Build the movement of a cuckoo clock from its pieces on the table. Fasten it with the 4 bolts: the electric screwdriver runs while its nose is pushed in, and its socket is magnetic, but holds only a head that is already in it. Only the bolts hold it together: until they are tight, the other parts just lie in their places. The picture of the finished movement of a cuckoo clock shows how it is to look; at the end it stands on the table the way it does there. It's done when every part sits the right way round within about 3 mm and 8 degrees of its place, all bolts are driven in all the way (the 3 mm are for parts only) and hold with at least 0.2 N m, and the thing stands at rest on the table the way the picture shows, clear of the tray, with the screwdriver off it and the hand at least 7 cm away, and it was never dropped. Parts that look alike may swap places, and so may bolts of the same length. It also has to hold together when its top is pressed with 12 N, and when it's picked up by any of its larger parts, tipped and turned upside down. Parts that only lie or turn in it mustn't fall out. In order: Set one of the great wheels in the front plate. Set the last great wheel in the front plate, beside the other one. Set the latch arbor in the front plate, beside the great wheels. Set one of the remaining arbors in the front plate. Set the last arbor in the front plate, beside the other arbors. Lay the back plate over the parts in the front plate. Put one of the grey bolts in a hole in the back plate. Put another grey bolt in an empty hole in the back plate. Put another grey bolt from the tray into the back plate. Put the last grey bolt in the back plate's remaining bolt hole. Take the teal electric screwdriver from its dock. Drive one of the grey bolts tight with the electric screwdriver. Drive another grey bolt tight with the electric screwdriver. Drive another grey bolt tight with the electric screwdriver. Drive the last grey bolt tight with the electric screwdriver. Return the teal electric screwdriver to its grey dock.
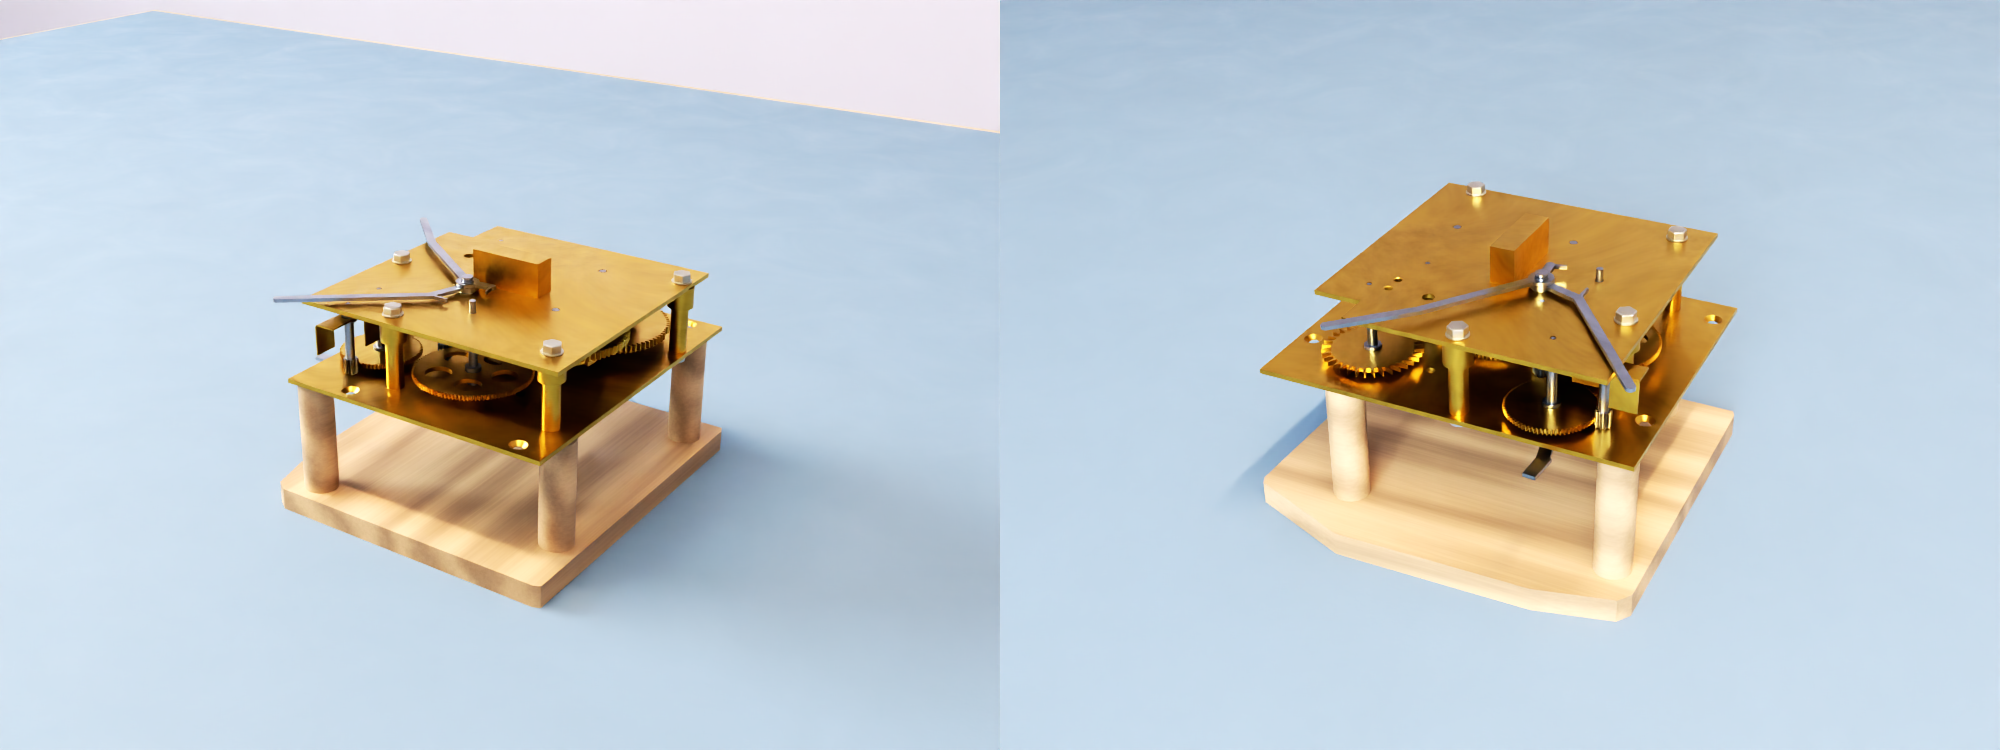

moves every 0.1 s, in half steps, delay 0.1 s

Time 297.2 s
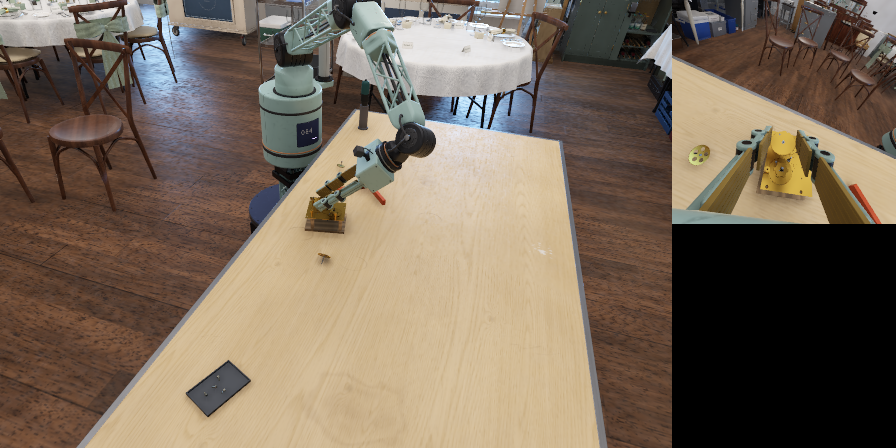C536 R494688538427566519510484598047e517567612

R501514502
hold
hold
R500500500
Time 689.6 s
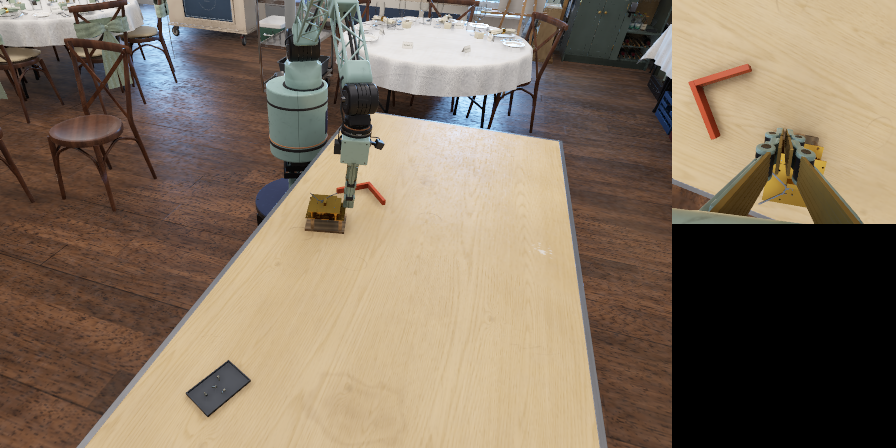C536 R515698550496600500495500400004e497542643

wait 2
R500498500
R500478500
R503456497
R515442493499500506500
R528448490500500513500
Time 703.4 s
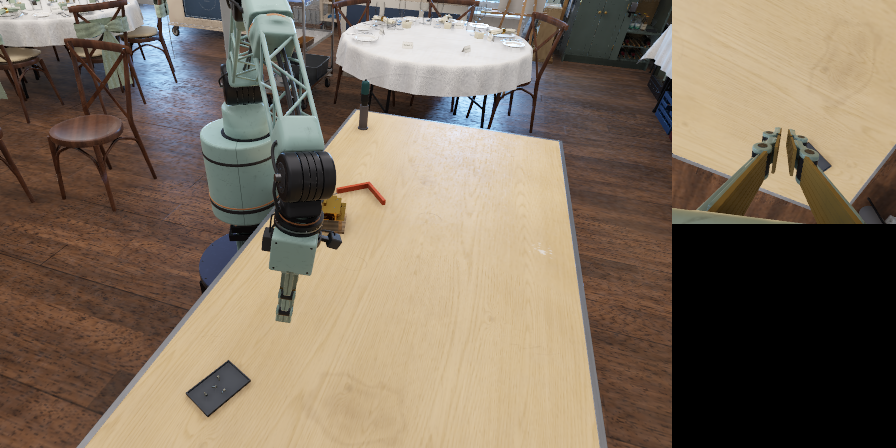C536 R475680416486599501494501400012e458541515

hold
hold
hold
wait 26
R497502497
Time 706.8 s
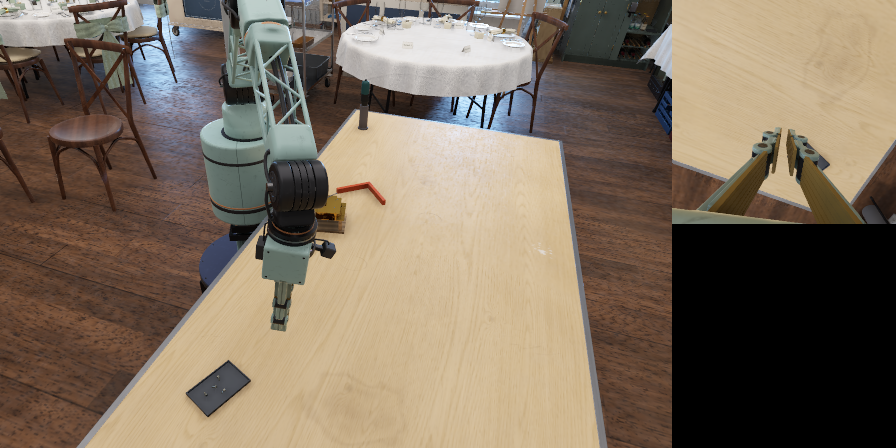C536 R471685409488599502488500401012e455547510

R457552427495520488500
R456552425495522488500
R458550428495522488500
R463544437495518491500
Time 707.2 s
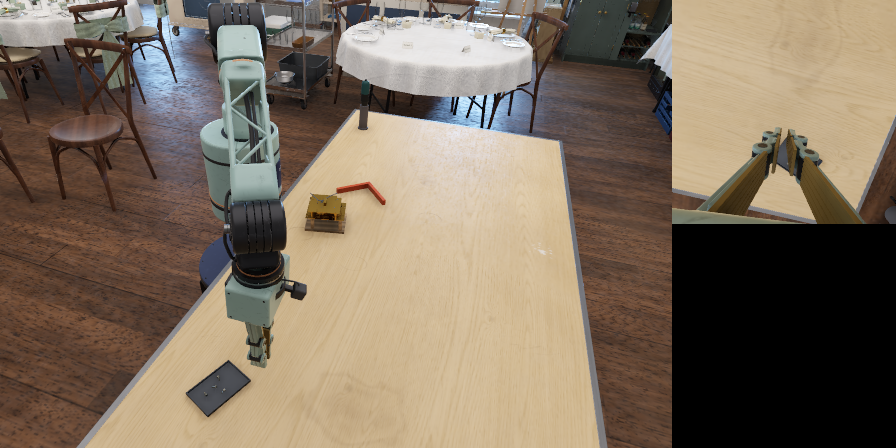C536 R462696393496600502472501404012e447564498

R470536452495512494500
R480526464495506497500
R489514481496502498500
hold
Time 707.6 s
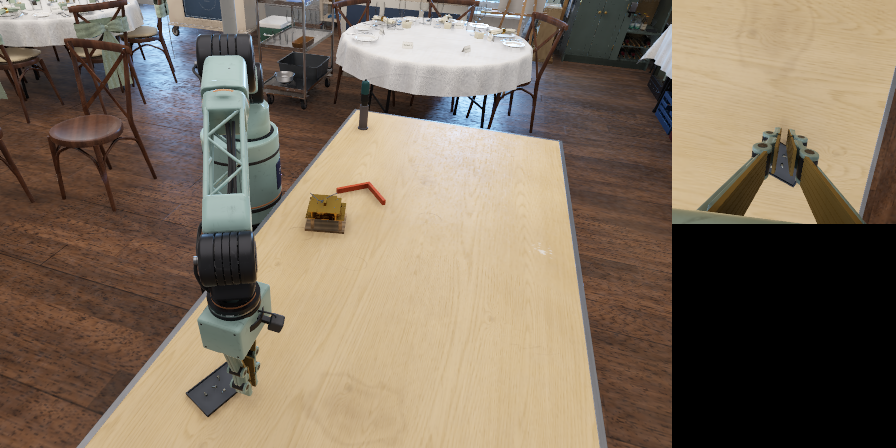C536 R457702385500600502466501406012e442574493

hold
R501500502497500500500
hold
hold
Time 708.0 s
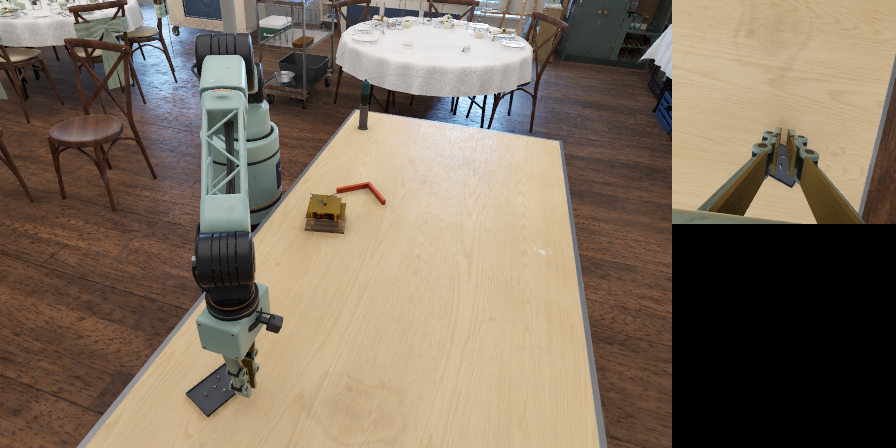C536 R457702385500600500466500406012e442573494

hold
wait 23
R499496498
R490482498500504500500
R476474496500512500503
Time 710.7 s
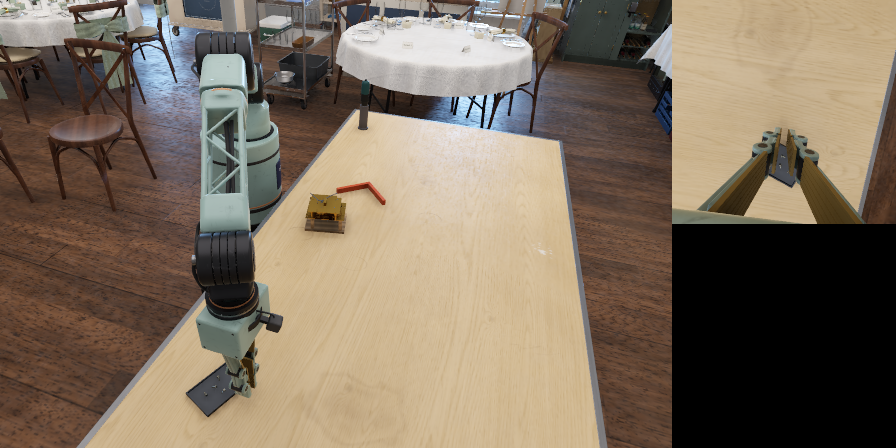C536 R457701385500600500466500406012e442572494

R459488495500526500503
R447512492500538500503
R441524492500546500495
R444522492500544500500
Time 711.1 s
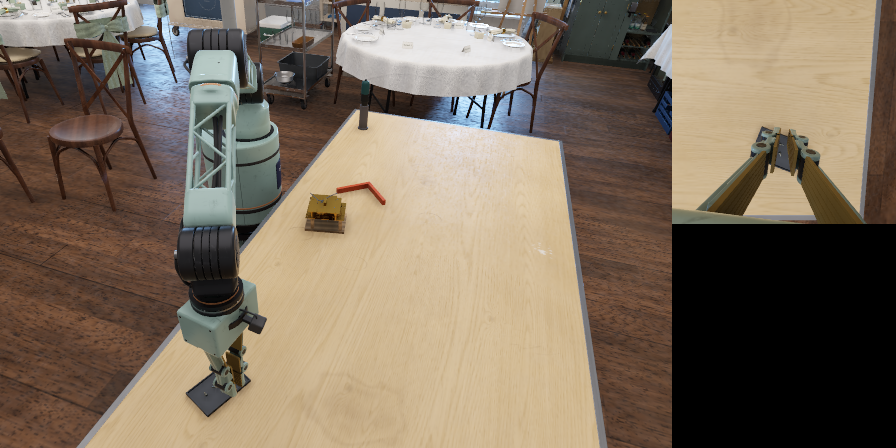C536 R447700384500600500446500416013e436572493

R454524494500532500500
R466526497500520500500
R483518498500510500500
hold
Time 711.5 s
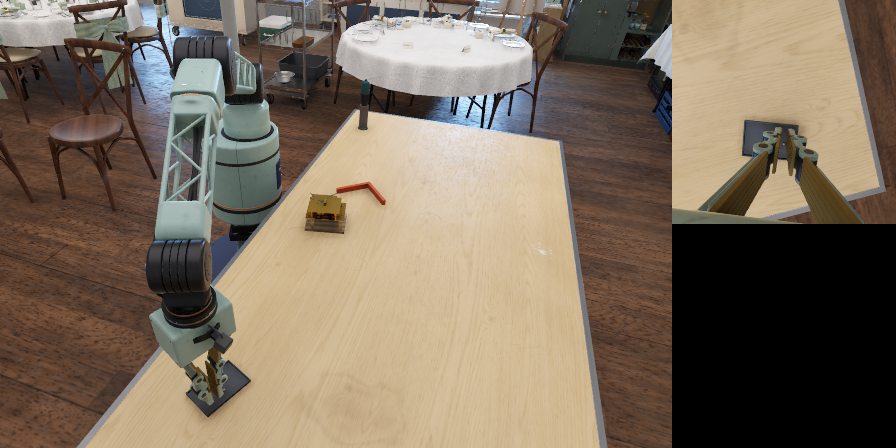C536 R438705383500600500429501430011e431575491

hold
hold
hold
hold
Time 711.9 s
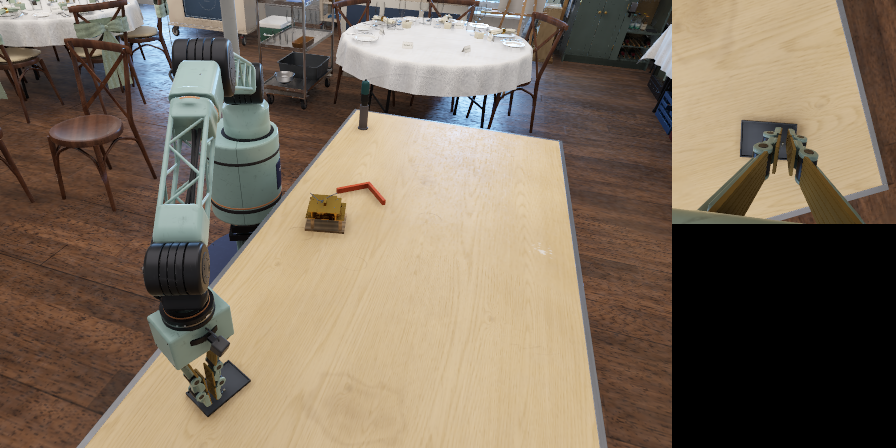C536 R438706383500600500428500430011e431575491

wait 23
R497504503500504500500
R494510505500506500500
R494512505
R497508503500502500500
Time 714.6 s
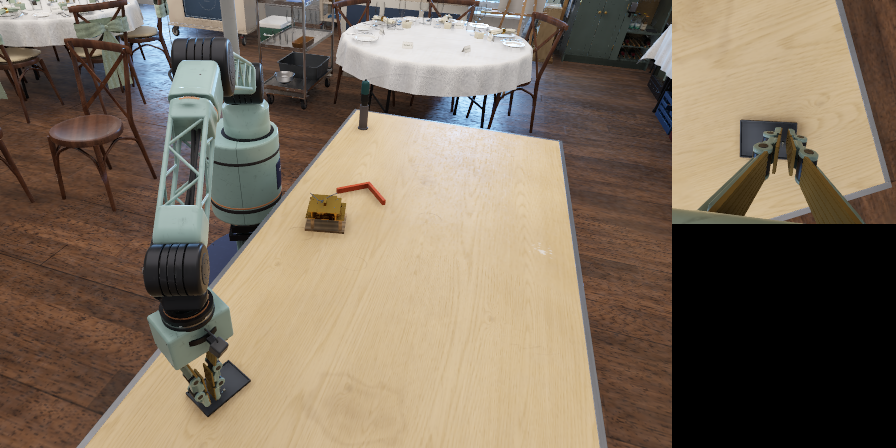C536 R437707384500600500427500432011e431575492

R498502501
hold
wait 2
R500502500
R500506500
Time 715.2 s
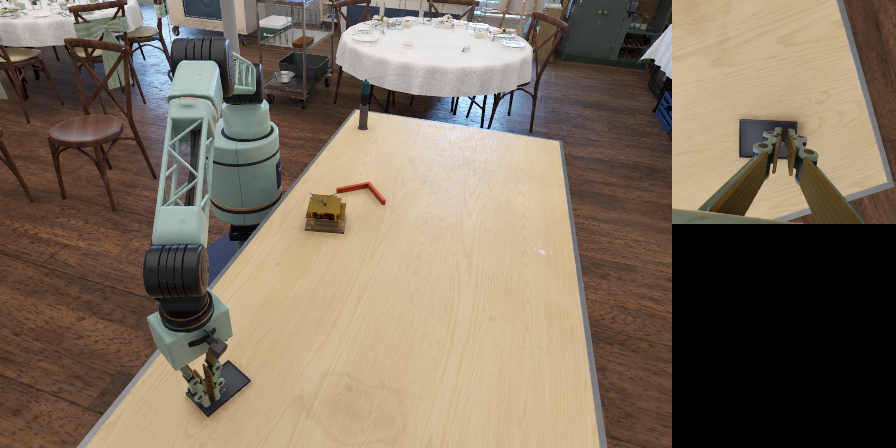C536 R437708384500600500426500432011e431575492

R500508500
R500510500
R500510500
R500508500
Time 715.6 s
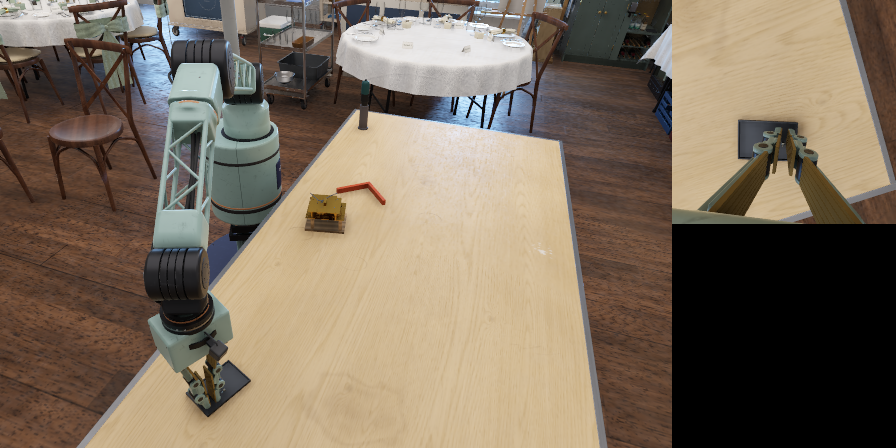C536 R437710384500600500426500432011e431576491

R500500500
hold
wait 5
R500500500500500500495
R500500500500500500495
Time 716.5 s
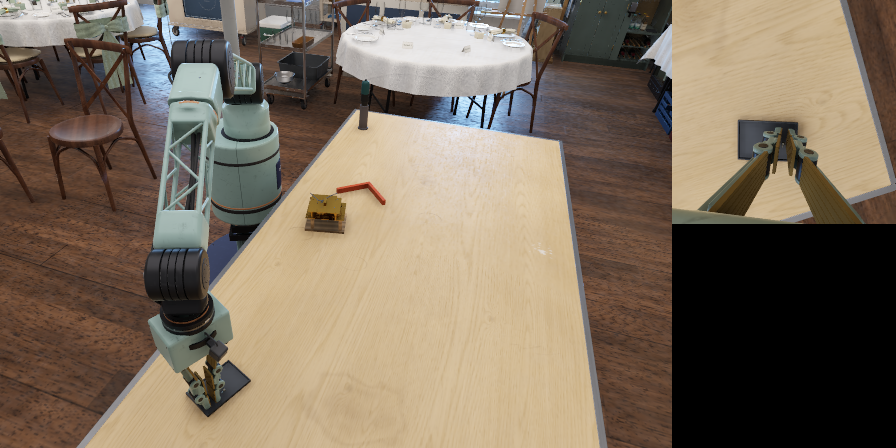C536 R437710384500600500426500432011e431576491

R500500500500500500495
R500500500500500500493
hold
hold
